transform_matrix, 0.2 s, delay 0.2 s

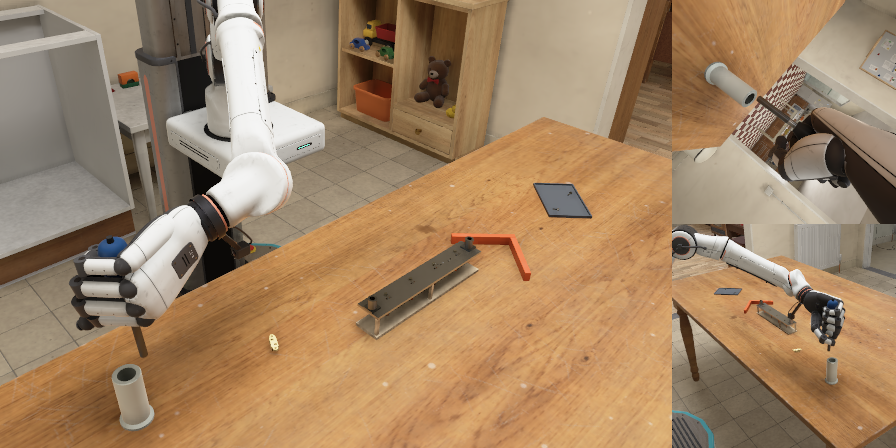R 560 -620 211, -66 -73 -17, 75 -62 -22, 0, tips 49 92 145, 29 60 90, 8 57 90, -14 51 85, -31 48 81. Base. Camera 1228 -779 717, -60 58 -55, 69 73 1
matrix: -0.055 0.753 -0.655 0.560 0.277 -0.619 -0.735 -0.620 -0.959 -0.222 -0.175 0.211; gripper: 0.000; thumb: 0.049 0.092 0.145; index: 0.029 0.060 0.090; middle: 0.008 0.057 0.090; ring: -0.014 0.051 0.085; little: -0.031 0.048 0.081
base: 0.000 0.000 0.000

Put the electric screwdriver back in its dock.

matrix: -0.039 0.771 -0.635 0.556 0.269 -0.604 -0.750 -0.647 -0.962 -0.200 -0.184 0.207; thumb: 0.049 0.093 0.145; index: 0.029 0.059 0.087; middle: 0.007 0.062 0.088; ring: -0.015 0.061 0.081; little: -0.031 0.056 0.073
